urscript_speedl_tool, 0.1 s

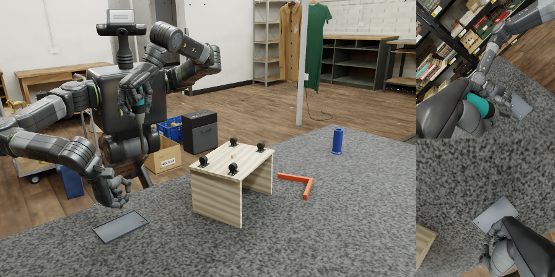R -259 489 854, 55 41 72, -30 91 -29, 0, tips 18 39 106, 20 52 108, 6 44 66, -10 41 59, -22 41 53. L -211 241 874, 1 100 -2, 87 0 49, 28, tips 15 -20 124, 24 -63 125, 7 -63 125, -11 -43 56, -22 -42 51. Base. Camera 600, -2 35 94, 100 4 0

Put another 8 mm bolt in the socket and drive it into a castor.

speedl(in_tool([0.001, -0.048, 0.014, 0.29, 0.24, 0.76]), a=5) # right
rq_move(255) # right
set_thumb([0.000, 0.000, 0.000]) # right
set_index([0.000, 0.000, 0.000]) # right
set_middle([0.000, 0.000, 0.000]) # right
set_ring([0.000, 0.000, 0.000]) # right
set_little([0.000, 0.000, 0.000]) # right
speedl(in_tool([0.000, 0.000, 0.000, 0.00, 0.00, 0.00]), a=5) # left
rq_move(222) # left
set_thumb([0.000, 0.000, 0.000]) # left
set_index([0.000, 0.000, 0.000]) # left
set_middle([0.000, 0.000, 0.000]) # left
set_ring([0.000, 0.000, 0.000]) # left
set_little([0.000, 0.000, 0.000]) # left
set_base([0.000, 0.000, 0.00])
